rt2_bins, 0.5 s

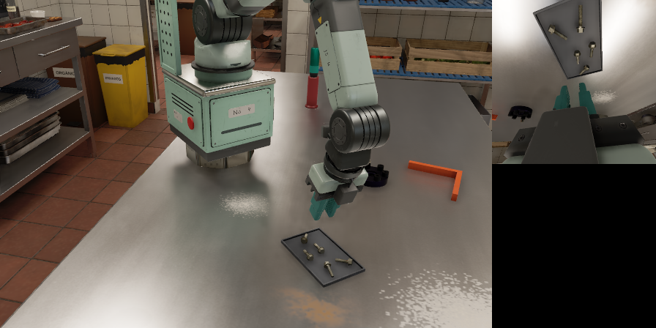R -29 -474 840, 7 37 -93, -98 19 0, 21. Camera -540 -1012 1318, 47 76 -46, 85 -53 0

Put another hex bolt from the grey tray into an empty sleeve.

0 88 106 105 168 121 117 197
